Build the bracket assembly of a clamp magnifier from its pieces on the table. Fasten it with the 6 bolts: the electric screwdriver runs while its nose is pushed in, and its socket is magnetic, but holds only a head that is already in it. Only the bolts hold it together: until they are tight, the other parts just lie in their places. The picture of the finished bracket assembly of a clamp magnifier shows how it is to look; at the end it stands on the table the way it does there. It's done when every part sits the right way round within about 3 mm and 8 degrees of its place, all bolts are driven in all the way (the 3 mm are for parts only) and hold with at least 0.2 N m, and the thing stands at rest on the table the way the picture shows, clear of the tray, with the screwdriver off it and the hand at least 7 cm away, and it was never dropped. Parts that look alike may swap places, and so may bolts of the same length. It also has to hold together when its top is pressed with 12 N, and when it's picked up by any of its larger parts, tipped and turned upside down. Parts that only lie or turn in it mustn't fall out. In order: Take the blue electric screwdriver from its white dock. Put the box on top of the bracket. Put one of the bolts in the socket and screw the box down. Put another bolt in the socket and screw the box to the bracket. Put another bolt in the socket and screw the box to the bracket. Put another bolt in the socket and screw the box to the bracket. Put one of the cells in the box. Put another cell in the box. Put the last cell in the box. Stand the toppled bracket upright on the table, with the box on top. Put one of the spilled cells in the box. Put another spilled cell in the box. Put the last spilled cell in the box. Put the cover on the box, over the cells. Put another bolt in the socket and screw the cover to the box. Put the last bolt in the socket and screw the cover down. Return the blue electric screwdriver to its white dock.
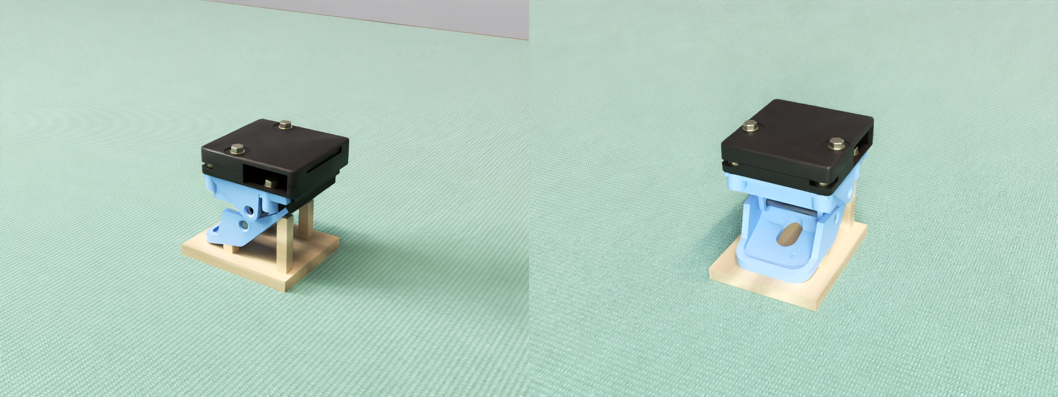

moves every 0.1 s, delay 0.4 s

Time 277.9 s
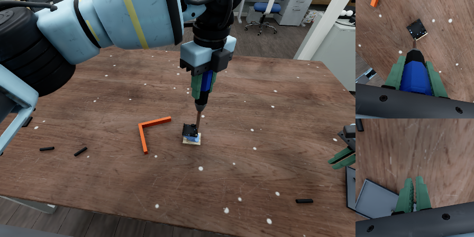C548 R622614306490599498484500599006e639548231 L513564331500600500580500560033e441524307 E508548

R511509496500499496500 L498488494
R503505500 L499494497
hold
hold
hold
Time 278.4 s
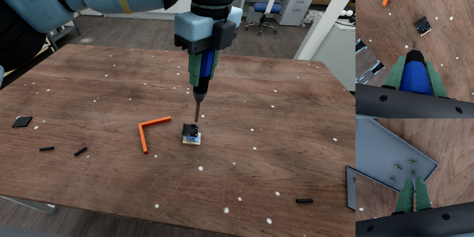C548 R644617300508600502478500598006e641547224 L511550326500600501580500560033e439513304 E508548

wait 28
R500501500
R499503500
R499504500501500500500
R499505500
R500505500
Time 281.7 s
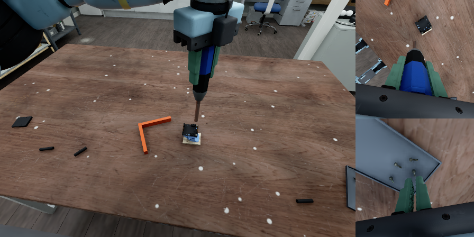C548 R644618300509600501478501597006e641548224 L510549325500600500580500560033e439513304 E508548

R500505500500501500500
R499504500
R499504501
hold
R500502500
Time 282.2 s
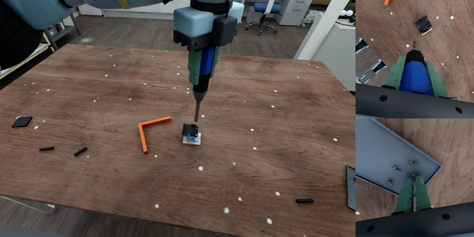C548 R644621300509600502478500598006e641548224 L510549325500600500580500560033e439513304 E508548

R500502499500500500494
hold
R500500500
hold
hold
